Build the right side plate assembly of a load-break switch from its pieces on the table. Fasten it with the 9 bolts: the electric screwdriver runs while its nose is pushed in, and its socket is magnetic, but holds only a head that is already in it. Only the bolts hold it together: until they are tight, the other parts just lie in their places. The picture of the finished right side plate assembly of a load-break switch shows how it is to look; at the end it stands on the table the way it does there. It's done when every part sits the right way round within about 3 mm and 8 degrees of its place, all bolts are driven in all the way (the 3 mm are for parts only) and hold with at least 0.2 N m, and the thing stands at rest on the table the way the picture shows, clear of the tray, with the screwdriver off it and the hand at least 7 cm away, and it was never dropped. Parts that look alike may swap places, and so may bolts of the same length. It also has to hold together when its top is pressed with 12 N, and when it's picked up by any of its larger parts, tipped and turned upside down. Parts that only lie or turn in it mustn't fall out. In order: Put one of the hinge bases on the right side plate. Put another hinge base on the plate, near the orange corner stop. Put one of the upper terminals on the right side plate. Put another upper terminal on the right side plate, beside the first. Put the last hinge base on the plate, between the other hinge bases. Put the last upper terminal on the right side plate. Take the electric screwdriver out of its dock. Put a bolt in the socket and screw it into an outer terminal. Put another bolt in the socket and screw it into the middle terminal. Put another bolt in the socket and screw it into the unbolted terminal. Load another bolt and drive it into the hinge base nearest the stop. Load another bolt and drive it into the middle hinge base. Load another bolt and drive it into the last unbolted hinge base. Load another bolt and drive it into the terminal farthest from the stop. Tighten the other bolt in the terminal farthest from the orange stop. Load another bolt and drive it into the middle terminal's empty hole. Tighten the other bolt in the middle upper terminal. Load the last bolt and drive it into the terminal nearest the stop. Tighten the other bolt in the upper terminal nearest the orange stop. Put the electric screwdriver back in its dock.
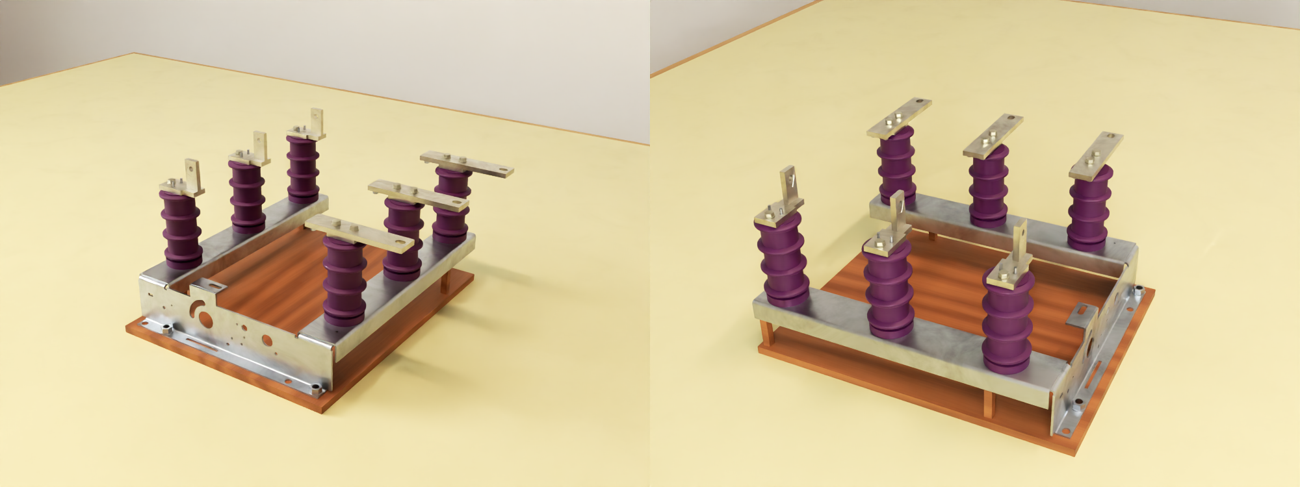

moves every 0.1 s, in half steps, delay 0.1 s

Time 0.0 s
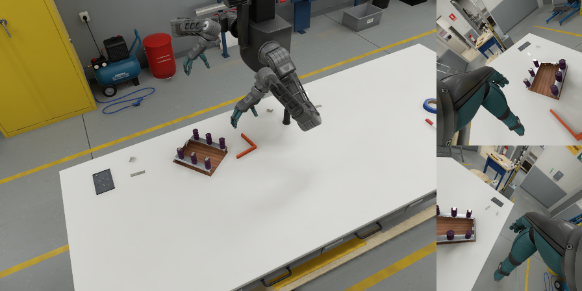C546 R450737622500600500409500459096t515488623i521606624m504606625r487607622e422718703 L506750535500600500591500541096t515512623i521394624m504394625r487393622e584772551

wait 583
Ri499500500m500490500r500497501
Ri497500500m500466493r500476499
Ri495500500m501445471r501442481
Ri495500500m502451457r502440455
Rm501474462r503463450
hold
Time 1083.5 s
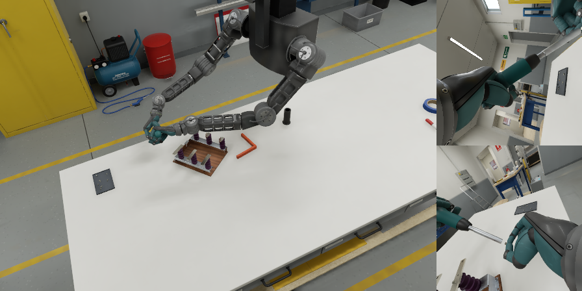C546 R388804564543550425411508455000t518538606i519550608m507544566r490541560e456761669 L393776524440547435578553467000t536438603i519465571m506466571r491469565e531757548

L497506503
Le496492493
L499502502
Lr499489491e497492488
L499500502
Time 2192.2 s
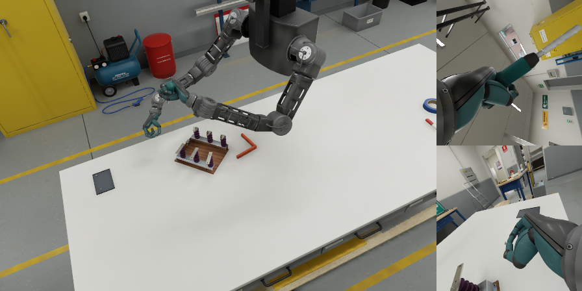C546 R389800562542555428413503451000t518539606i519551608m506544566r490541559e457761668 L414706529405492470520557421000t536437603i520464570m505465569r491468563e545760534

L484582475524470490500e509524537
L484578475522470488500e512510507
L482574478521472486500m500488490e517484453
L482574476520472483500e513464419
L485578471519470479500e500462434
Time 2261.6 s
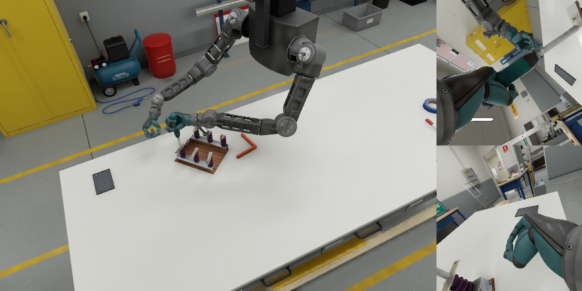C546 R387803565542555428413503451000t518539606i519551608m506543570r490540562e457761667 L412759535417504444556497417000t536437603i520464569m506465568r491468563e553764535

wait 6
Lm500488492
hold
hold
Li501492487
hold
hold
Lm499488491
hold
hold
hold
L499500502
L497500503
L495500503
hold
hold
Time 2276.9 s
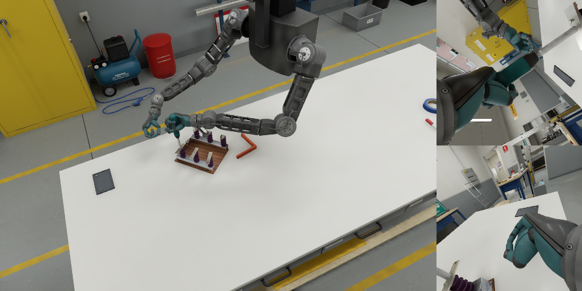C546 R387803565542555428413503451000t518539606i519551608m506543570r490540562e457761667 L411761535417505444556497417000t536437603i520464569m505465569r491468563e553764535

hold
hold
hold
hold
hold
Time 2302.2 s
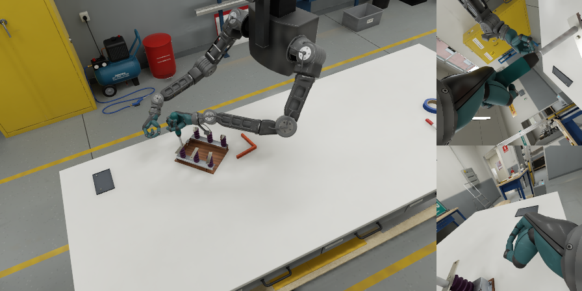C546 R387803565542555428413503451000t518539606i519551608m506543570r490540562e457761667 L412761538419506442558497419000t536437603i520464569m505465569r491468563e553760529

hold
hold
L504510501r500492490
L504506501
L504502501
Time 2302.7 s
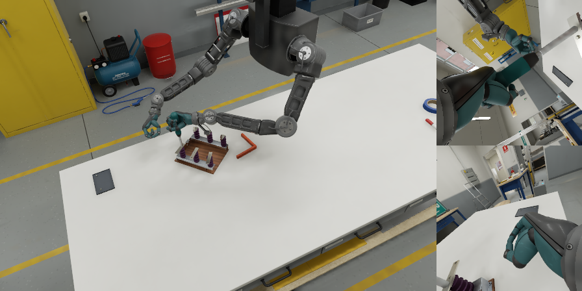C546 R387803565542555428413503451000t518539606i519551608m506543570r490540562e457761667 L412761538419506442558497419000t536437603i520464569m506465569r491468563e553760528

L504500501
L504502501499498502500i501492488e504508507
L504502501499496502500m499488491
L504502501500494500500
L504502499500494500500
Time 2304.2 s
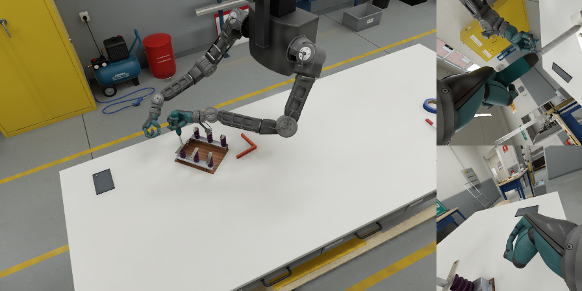C546 R387803565542555428413503451000t518539606i519551608m506543570r490540562e457761667 L414759538422504438562497422000t536437603i520464569m505465569r491468563e554762530

Lm500488491
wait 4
Lr499492490
hold
L500498500
L500496500
hold
L500496500
L500496498
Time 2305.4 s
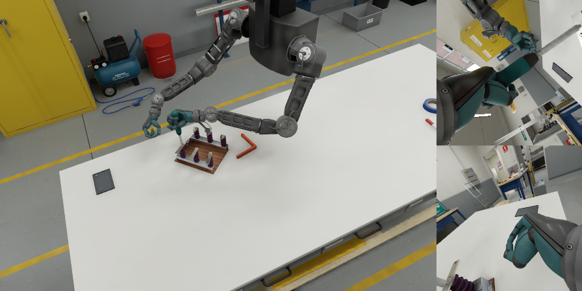C546 R387803565542555428413503451000t518539606i519551608m506543570r490540562e457761667 L414759538422504438562496422000t536437603i520464569m505465569r491468563e554761530

hold
Li500492488
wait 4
Li501492488
hold
hold
L498498500
L498494500
L500488500m501488491
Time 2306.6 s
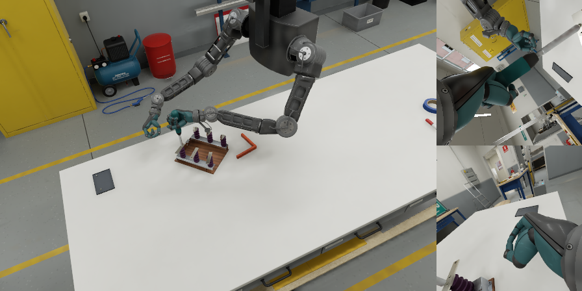C546 R387803565542555428413503451000t518539606i519551608m506543570r490540562e457761667 L414758538422504438562496422000t535437603i519464569m505465569r491468563e554761530

L500480500
L500474500
L500470500i502492488
L500470500
L498476500m500489491
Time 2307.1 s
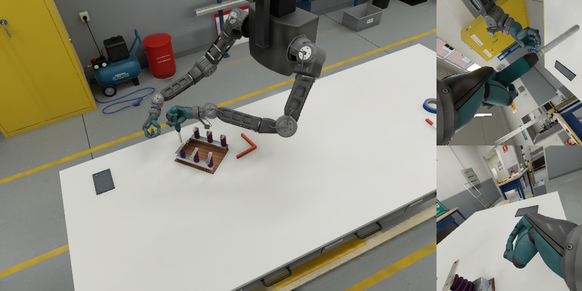C546 R387803565542555428413503451000t518539606i519551608m506543570r490540562e457761667 L414752538422504438562496422000t536437603i520464569m506465569r491468563e553759527

L498480500r500491491
Li501492488
L500496500m499488491
hold
hold
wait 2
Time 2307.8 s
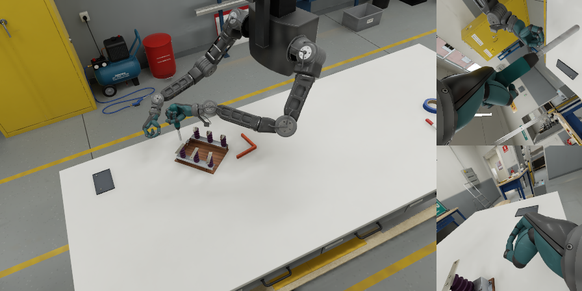C546 R387803565542555428413503451000t518539606i519551608m506543570r490540562e457761667 L414749538422504438562496422000t536437603i520464569m505465569r491468563e552757525

hold
hold
hold
hold
Lr499492490
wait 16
Li500492488
hold
hold
Li501492488
hold
Lr499491491
hold
hold
hold
hold
hold
Lm501489491
hold
hold
hold
Li502492488
hold
Lm499488491
hold
hold
hold
hold
hold
Li501492488r500492490
hold
hold
hold
hold
hold
hold
Lr499492490
hold
hold
hold
Lm500489491
hold
hold
hold
hold
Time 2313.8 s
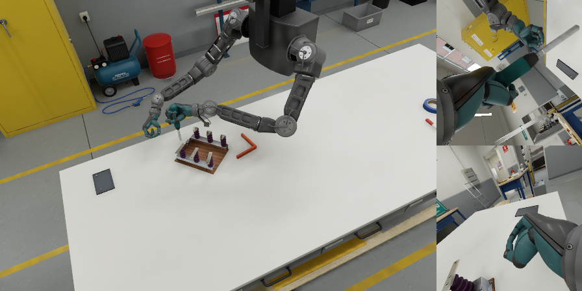C546 R387803565542555428413503451000t518539606i519551608m506543570r490540562e457761667 L414749538422504438562496422000t536437603i520464569m505465569r491468563e552757525

hold
hold
hold
hold
hold
hold
hold
hold
hold
Li500492487m500488491r499491491
hold
hold
hold
hold
hold
Li501492488
hold
hold
hold
hold
hold
Li502492488
Lr500492490
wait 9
Li501492488
hold
hold
Lr499491491
hold
hold
hold
hold
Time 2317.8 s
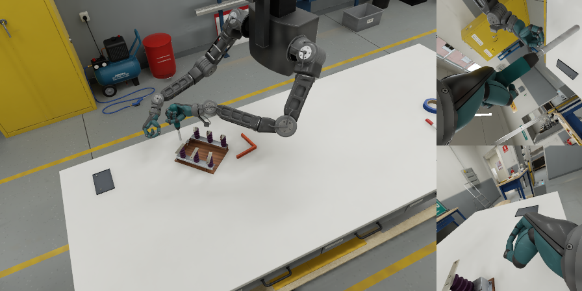C546 R387803565542555428413503451000t518539606i519551608m506543570r490540562e457761667 L414749538422504438562496422000t536437603i520464569m506465569r491468563e552757525

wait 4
R499500502
B500500501
R497500505 B500500502
R498500507500502500500 B500500503
R496500509 B500500504
R497500511500502500500 B500499505
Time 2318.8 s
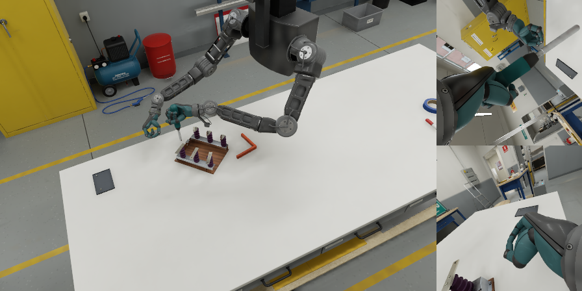C546 R387803566542555428413503451000t518539606i519551608m506543570r490540562e457761667 L414749537422504437562496422000t536437603i520464569m506465569r491468563e552757525

R495498512500502500500 B500499506
R495500514500502500500 Li500492487 B500500506
R496500516500504500500 B500500507
R494500518500504500500 B500499508
R493500520500504500500 B500499509
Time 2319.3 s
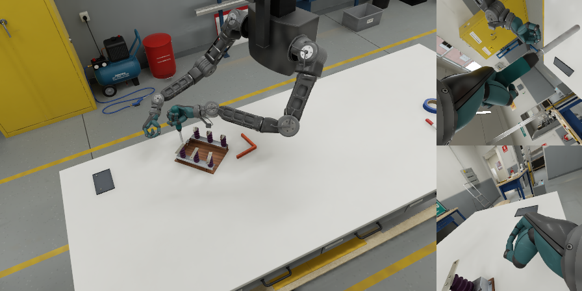C546 R387803566542555428413503451000t518539606i519551608m506543570r490540562e457762668 L417749534424504436564496423000t536437603i519464569m506465569r491468563e555757525

R491500523500504500500 B500499509
R493500522500504500500 Li501492488 B500500510
R491498523500504500500 B499500511
R490500525500504500500 B500499512
R491500529500504500500 B500499513
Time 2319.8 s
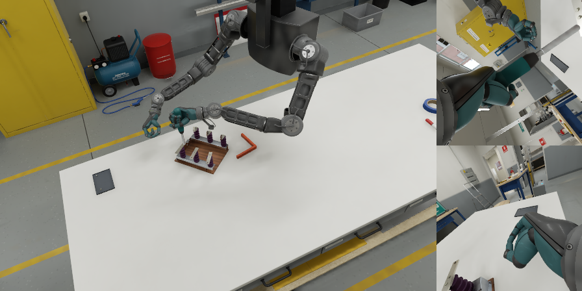C546 R387803566542555428413503451000t518539606i519551608m506543570r490540562e456763670 L420749529426504433567496426000t536437603i519464569m506465569r491468563e558757526

R487498530500506500500 B499499513
R491502531500506500500 B500499514
R490502533500506500500 B500499515
R485498532500506500500 B499499515
R486500536500506500500 Li502492488 B500499515
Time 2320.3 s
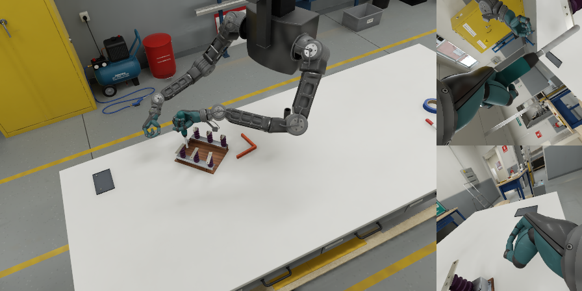C546 R387803566542555428413503451000t518539606i519551608m506543570r490540562e455764672 L425749522430504429571497430000t536437603i519464569m506465569r491468563e563757527

R487500538500508500500 Lr499492490 B500499516
R484498537500508500500 B499499518
R487500540500506500500 B499498518
R486502543498506500500 B500498518
R484500543500508500500 B500499519
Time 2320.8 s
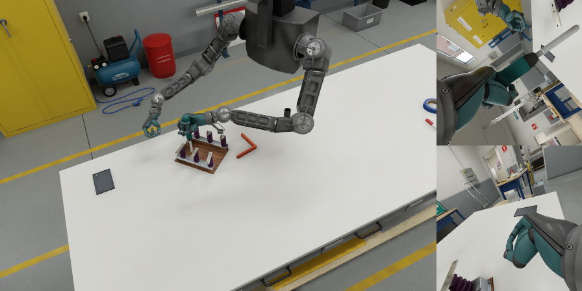C546 R387803567542555428413503451000t518539606i519551608m506543570r490540562e453764674 L432749515434504425575496434000t536437603i520464569m506465569r491468563e570757528

R484498543500508500500 B499499520
R488500544500508500500 B499499520
R485502547500508500500 B499498521
R480498546500508500500e503494536 B500498521
R480498546500510500500 Li501492488 B500498521
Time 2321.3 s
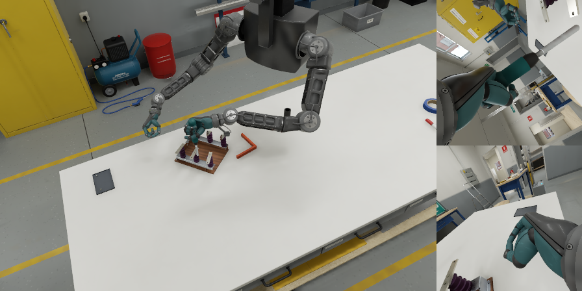C546 R386803567542555428413502451000t518539606i519551608m506543570r490540562e451764676 L441749507440504420580496440000t536437603i520464569m506465569r491468563e577757531

R483500547500510500500 B499499522
R486502551500508498500 B498499523
R484500551500508500500 B499498523
R480500552500510500500 B500498523
R478498551498510500500 Lm499488491 B499499523
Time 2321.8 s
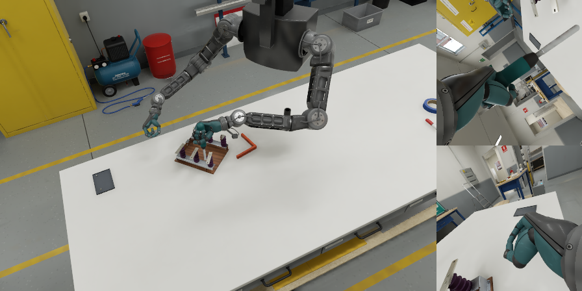C546 R386803567542555428412503452000t518539606i519551608m506543570r490540562e449762678 L452749499448504415585496447000t536437603i520464569m506465569r491468563e585757534

R484500551500510500500 B499499523
R486504553500510500500 B499498524
R478498553500510500500 B498498524
R478498555500510500500e507488537 B498498525
R483502556500510500500 Lr500491491 B499498525
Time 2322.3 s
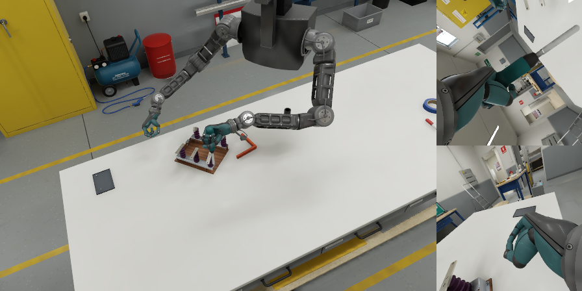C546 R386803568541555427412503453000t518539606i519551608m506543570r490540562e447761680 L464749491455504411589497455000t536437603i520464569m505465569r491468563e593757538

R480502554500510500500 B499498525
R478498553500510500500 B499499525
R480500554500510500500 B499499525
R483502556500510500500 Lm500488491 B499498525
R480500554500510500500 B498498525
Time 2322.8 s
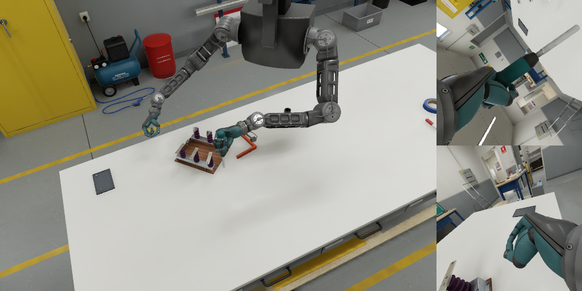C546 R386803568541555427412503453000t518539606i519551608m506543570r490540562e446759681 L477749484464504407593496464000t536437603i520464569m505465569r491467563e602757544

R478498555500510500500 B498499525
R481500556500510500500e514492534 B499499525
R480500554500510500500 B499498525
R478498553500510500500 B498498525
R478500555500510500500 B498499525
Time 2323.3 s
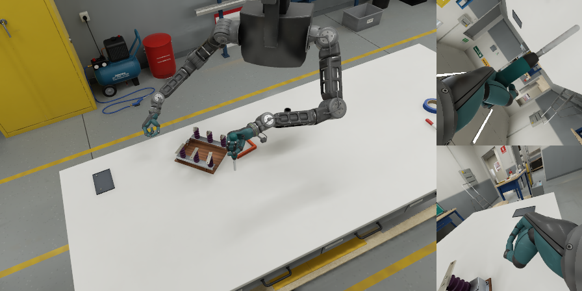C546 R385803568541555427412502453000t518539606i519551608m506543570r490540562e445757681 L491749479473504404596496473000t536437603i520464569m505465569r491468563e610757550

R481502556500510498500 Lm500488491 B499499525
R480500554500510500500 B499499525
R478498553500510500500e519492528 B498499525
R480500554500510500500 Lr499492490 B498498525
R480502554500510500500 B498498524
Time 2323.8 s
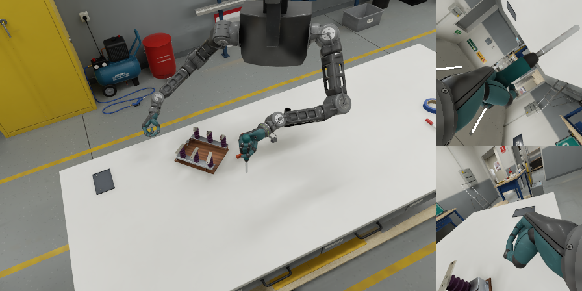C546 R386803568541555427412503453000t518539606i519551608m506543570r490540562e446755680 L506749475483504402598496483000t536437603i520464569m505465569r491468563e617757557

R478500551500510500500 B498499524
R482500552500508500500 B499499524
R482500552500508500500 B499499524
R479500548500510500500e518494524 B498499523
R481500548500510500500 B498499522
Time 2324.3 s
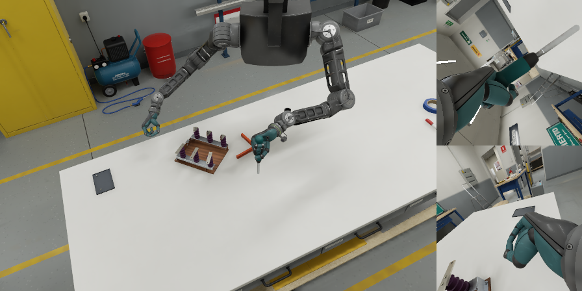C546 R385803568541555427412503453000t518539606i519551608m506543570r490540562e448755678 L521749473492504400600497492000t536437603i520464569m505465569r491468563e624757564

R481500550500510500500 B498499522
R481500548498508500500 B499499522
R482500546498508500500 B499499522
R482500546500508500500 B498500521
R482500546500508500500 Li500492487 B498500521
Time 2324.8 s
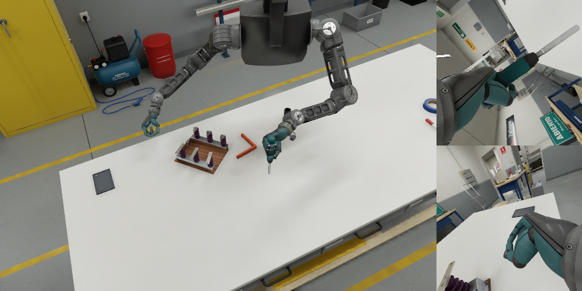C546 R385803568541555427412502453000t518539606i519551608m506543570r490540562e450754676 L534749472500504400600497500000t536437603i520464569m505465569r491468563e629757572

R482500546500508500500e513492519 B499499520
R481498542500508500500 B499499520
R483498539500508500500 B499499519
R487502540500508500500 B499499518
R485500539500508500500 Li501492488 B498500518
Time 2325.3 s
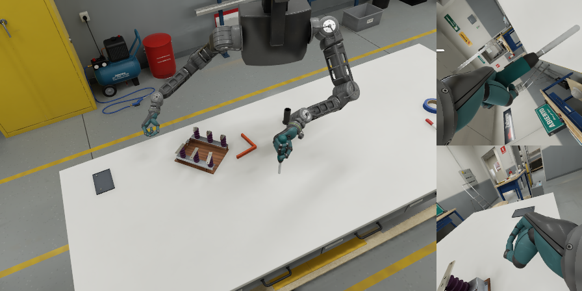C546 R385803569541555427412503453000t518539606i519551608m506543570r490540562e451753674 L546749472508504400600496508000t535437603i519464569m505465569r491468563e633757579

R484500537500508500500 B498500518
R487502538500506500500 B499499517
R484500535500506500500 Lm501489491 B499499516
R485498531500506500500 B499500515
R487500532500506500500 B499500515
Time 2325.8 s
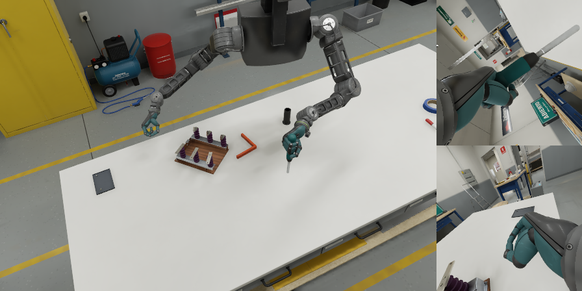C546 R385803569540555427412502453000t518539606i519551608m506543570r490540562e453753672 L557749473514504401599497514000t536437603i519464569m506465569r491468563e637757585

R489502531500506500500 B499500514
R486500528500506500500 B499500513
R488500528500504500500 Li502492488m500488491r499491491 B499499512
R490500525500504500500 B499499512
R489498523500506500500e505492511 Lm499488491 B499500512
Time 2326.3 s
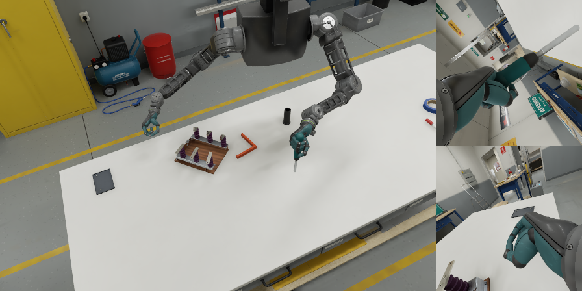C546 R385803569541555427412502453000t518539606i519551608m506543570r490540562e454753670 L565749474519504402598496519000t536437603i520464569m506465569r491468563e639757590

R493500522 B499500511
R493502520500504500500 B500500509
R490500519500504500500 B500500508
R494500516 B499500508
R494500516500502500500 B499500508
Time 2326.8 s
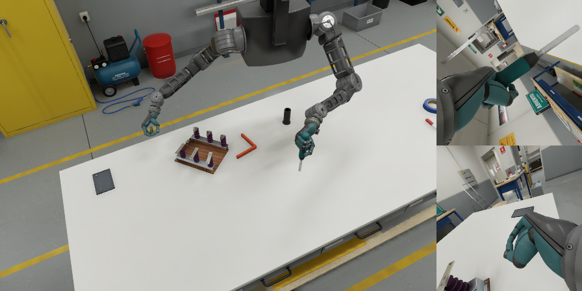C546 R385803569540555427412502453000t518539606i519551608m506543570r490540562e455752669 L571749475523504403597496523000t536437603i520464569m505465569r491468563e641757594

R493500514500504500500 B500500507
R494498510 Li501492487 B500500505
R498498507 B500500504
R496500509500502500500 B500500504
R498500507 B499500504
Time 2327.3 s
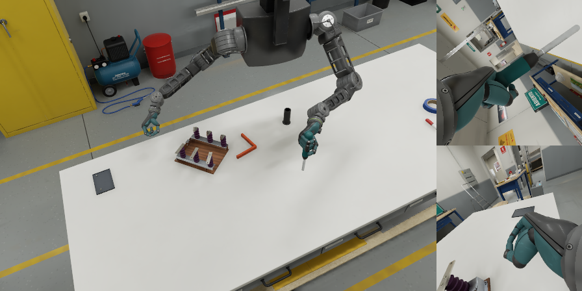C546 R385803569541555427412503453000t518539606i519551608m506543570r490540562e455751668 L575749476525504403597496525000t536437603i520464569m505465569r491468563e642757597

R499500502
R499500502
R499500502 B500500500
R500500500
Lr500491490
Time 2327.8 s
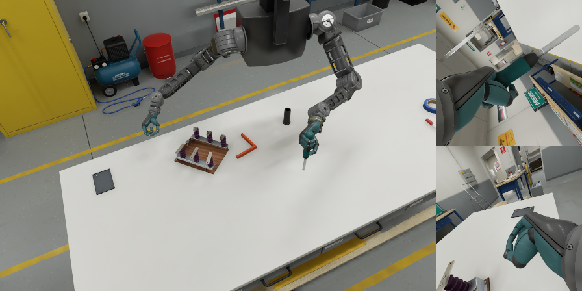C546 R385803570540555427412502453000t518539606i519551608m506543570r490540562e456751668 L576749476526504403597496525000t536437603i520464569m505465569r491468563e642757598

hold
hold
hold
hold
hold
hold
hold
hold
Li501492488
hold
Lm500489491
hold
hold
Lr499492491
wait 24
R499500496t500500501i500499500r500500501 L500496500
R497502488500500502500t501489511i498510510m500500502r500500502 L500486500
R494506475501498506500t497468519i495536518r500500503 L500470498m500488491
R487510454504498507500t497454515i495548514m500499503r500500503 L501448498
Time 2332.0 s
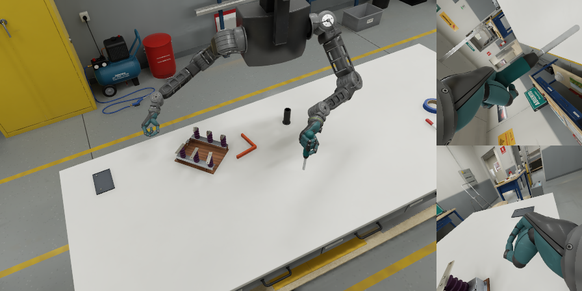C546 R385803569540555427412502453000t518537609i519553611m506543570r490540563e455752667 L576748476526504403597497525000t536437603i520464569m505465569r491468563e643756597

R480512435507498511500t499464507i498541504m500500502 L501428498
R473510422508498515500t499479499i501521498m500500502 L500410498
R468510413508500515500t499491498r500500501 L498400499
R464504412508502515500e437486445 L500396498
R462498413510504514500 L500400500
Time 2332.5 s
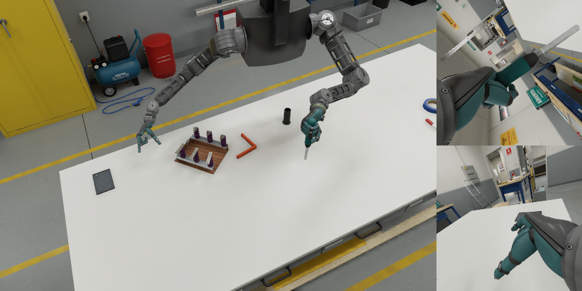C546 R378807551535563431413496451069t515490624i515604624m506543574r490540566e444753656 L576728476526504403597496526000t536437603i520464569m506465569r491468563e647746590

R459494415512506514500i500502499 L500410500
R455488416512508514500 L500424500
R451480419511512512500e438454433 L500444500
R448474422511514510500e460478428 L500464500
R447468429511516510500 L500482500
